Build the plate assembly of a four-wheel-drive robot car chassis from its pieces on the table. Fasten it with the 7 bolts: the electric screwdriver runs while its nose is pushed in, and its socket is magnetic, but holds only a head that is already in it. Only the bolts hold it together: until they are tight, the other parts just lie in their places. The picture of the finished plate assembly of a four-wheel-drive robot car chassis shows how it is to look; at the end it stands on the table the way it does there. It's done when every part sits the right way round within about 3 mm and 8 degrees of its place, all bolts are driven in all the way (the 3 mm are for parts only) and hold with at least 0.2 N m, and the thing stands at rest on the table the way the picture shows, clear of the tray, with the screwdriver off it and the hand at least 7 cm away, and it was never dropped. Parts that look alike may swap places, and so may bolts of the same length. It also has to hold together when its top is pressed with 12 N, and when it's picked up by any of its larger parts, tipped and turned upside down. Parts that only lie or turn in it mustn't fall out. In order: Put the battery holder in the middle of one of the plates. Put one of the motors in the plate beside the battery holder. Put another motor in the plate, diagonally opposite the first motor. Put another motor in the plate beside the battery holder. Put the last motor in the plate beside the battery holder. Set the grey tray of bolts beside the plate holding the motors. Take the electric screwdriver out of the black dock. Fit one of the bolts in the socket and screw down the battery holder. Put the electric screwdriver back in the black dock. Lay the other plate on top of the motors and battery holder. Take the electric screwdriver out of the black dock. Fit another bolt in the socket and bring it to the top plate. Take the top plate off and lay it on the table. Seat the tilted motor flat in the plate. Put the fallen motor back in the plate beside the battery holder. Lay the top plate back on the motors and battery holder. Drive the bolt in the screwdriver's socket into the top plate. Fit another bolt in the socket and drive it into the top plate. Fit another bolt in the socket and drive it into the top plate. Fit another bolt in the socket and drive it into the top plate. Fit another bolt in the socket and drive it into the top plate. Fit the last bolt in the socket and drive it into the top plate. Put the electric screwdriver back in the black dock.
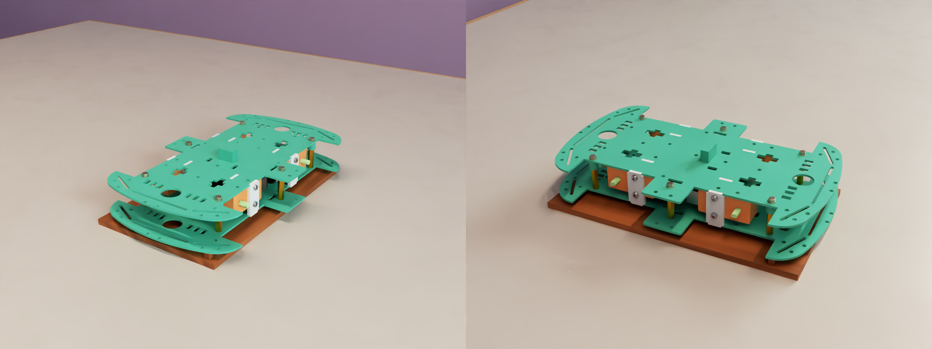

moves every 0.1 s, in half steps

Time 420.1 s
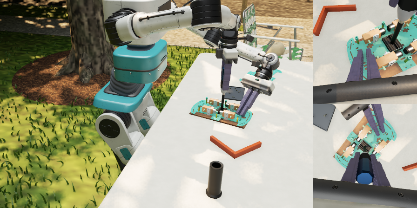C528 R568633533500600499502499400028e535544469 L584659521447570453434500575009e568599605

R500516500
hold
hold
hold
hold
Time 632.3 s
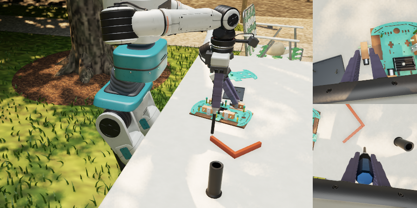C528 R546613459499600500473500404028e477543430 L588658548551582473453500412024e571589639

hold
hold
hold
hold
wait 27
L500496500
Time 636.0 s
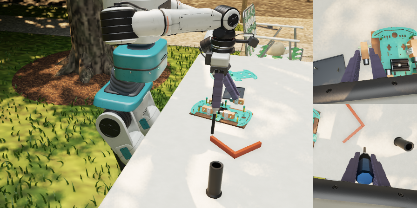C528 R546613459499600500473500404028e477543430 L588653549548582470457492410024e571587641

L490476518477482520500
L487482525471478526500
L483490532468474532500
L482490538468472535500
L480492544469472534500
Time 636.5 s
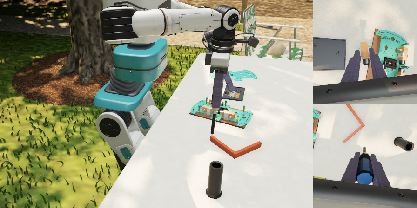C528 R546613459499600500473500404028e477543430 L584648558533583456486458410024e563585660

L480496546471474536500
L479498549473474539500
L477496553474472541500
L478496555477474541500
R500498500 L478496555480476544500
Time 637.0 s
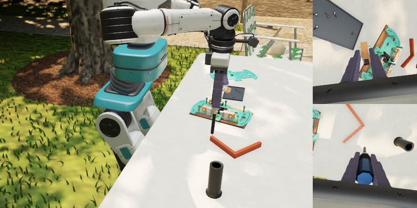C528 R546613459500600500473500404028e477543430 L578648571517580443524440423024e547578680

L478496555482474545500
L478498555482474545500
L477500553484476546500
L477502553485478547500
L476502548486478549500
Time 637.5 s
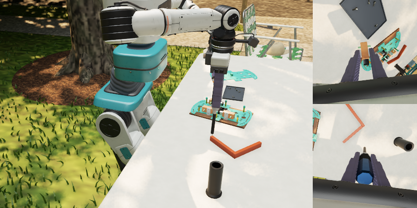C528 R546613459500600500473500404028e477543430 L571647588497572431569451446024e534571690

L479502545489478550500
L479504542492480550500
L482506538493482552500
L485510531495484548500
L486516523495486541500
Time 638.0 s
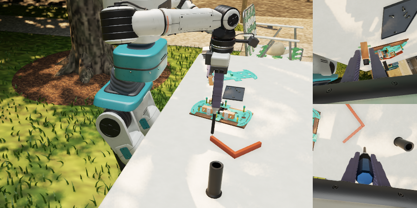C528 R546613459500600500473500404028e477543430 L567649597480562424591483462024e531570691

L489520516496490531500
L493524512500494522500
L496526505501496513500
L499522503
L499518503
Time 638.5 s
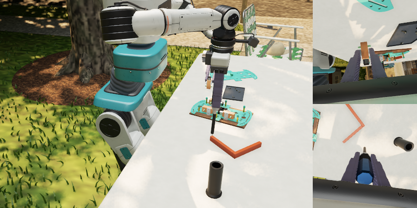C528 R546613459499600500473500404028e477543430 L565655600474557422595500468024e534574689

L501514502
L500508500
L500504500
L501502502
hold
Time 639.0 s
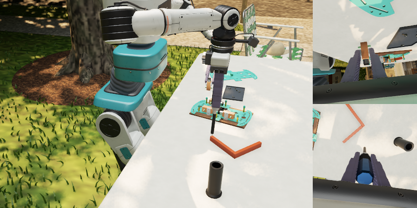C528 R546613459500600500473500404028e477543430 L565657600474557422595500468024e535575689

hold
hold
L500502500
hold
hold
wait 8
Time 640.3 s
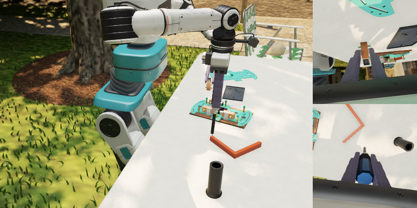C528 R546613459500600500473500404028e477543430 L565657600474557422595500468024e535575689

hold
hold
hold
hold
hold
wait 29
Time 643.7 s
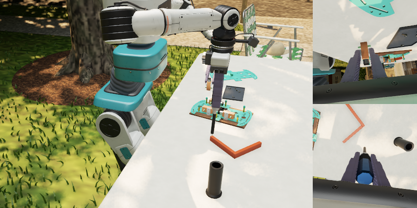C528 R546613459500600500473500404028e477543430 L565657600474557422595500468024e534575689

hold
hold
L500502500500500500514
L500502500500500500510
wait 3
L500498500
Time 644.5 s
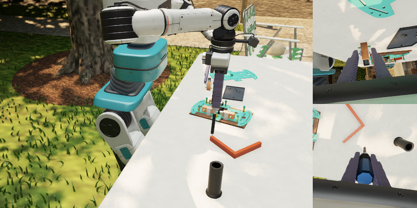C528 R546613459499600500473500404028e477543430 L565657600474557422595500468034e535575689

L501494502
L502484506
L502474511
L503462515
L503452519
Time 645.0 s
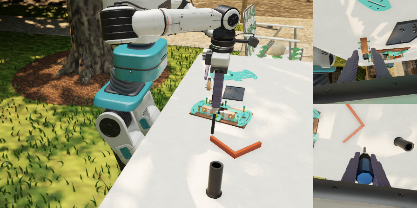C528 R546613459499600500473500404028e477543430 L566652602474557422595500468034e532572691

L505456518
L502468511
L502482506
hold
L500498500
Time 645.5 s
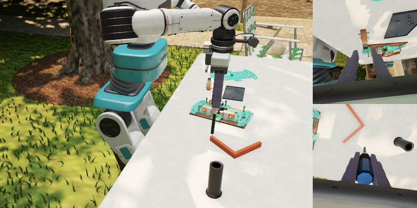C528 R546613459499600500473500404028e477543430 L566644605474557422595500468034e529568692

hold
hold
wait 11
L500500500500500500520
L502498499501504494500
L502496499504508488500
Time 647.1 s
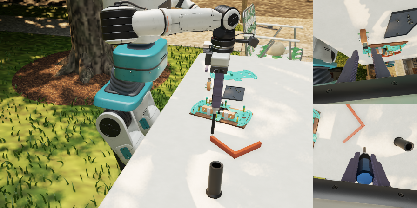C528 R546613459499600500473500404028e477543430 L567644605474558423594497466034e529568692

L501490497508514478500
L500486496511520469500
L498484497514528463500
L499482498516534459500
L500484496516536459500
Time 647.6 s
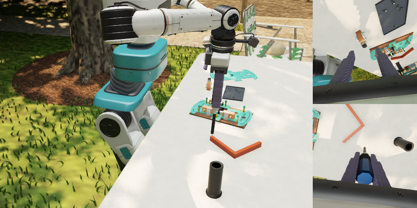C528 R546613459499600500473500404028e477543430 L566640604478573435580476445054e528565693

L498488494517538460500
L497490492519542464500
L496490491519542466500
L496492491520542468500
L496494491521546470500e539508482
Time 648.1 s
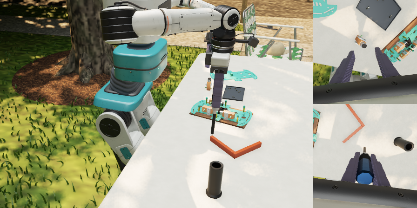C528 R546613459499600500473500404028e477543430 L566637602486591461537468413054e533567691

Re500502500 L496494491520548473500
L496496491522546474500e551512472
L496498491524548478500
L497496492526548481500
L495502492525548484500
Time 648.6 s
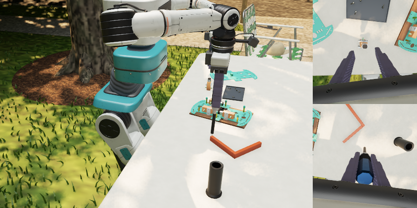C528 R546612459499600500473500404028e477544430 L565636599495599487487487402054e548570682

L495504489525550487500
L495504489527550490500
L495504489528550492500
L495506489529550493500
L495508489529550498500
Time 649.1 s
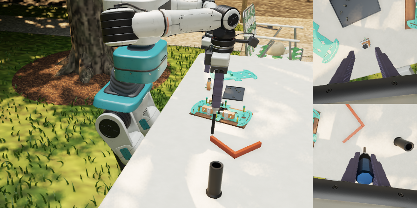C528 R546613459499600500473500404028e477544430 L563638596504599515442514420054e565573663

L495510489531550499500e549480416
L496510491532548501500e545452411
L498512489532548506500e539444406
Re500508500 L496514491531546508500e533446400
L497516492533546510500e524446394
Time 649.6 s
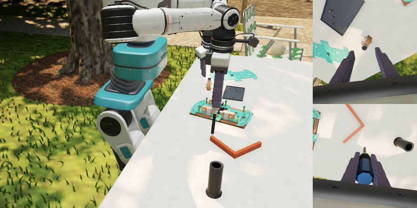C528 R546613459500600500473500404028e477542429 L563641593512592539414529457054e576562637

Re498508501 L496516493535544513500e513464391
L497518492536542515500e504478395
Re498508501 L497522495535540518500e497496400
L497518495536540519500
L495524496537538521500
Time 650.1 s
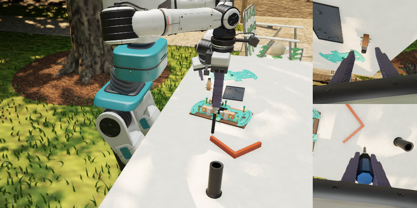C528 R546612459499600500473500404028e477543430 L561647591520574564402518510054e577558609

L496526498535532521500e485532429
Re498500501 L498520497529528519500e482510431
L499512498521520515500
L501508497513512509500
L500508500
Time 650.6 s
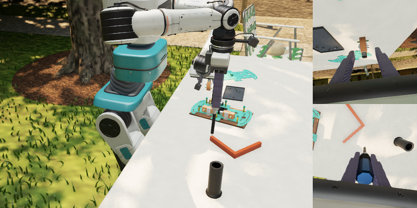C528 R546613459500600500473500404028e477543430 L561651591524562575405500531054e573564593

L502502499501502502500
hold
hold
hold
hold
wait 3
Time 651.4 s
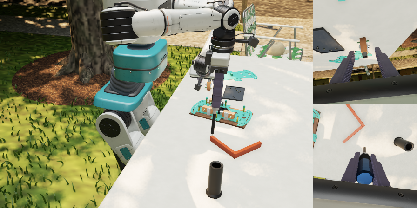C528 R546613459500600500473500404028e477543430 L561651591524562575405500531054e573564593

hold
hold
hold
hold
hold
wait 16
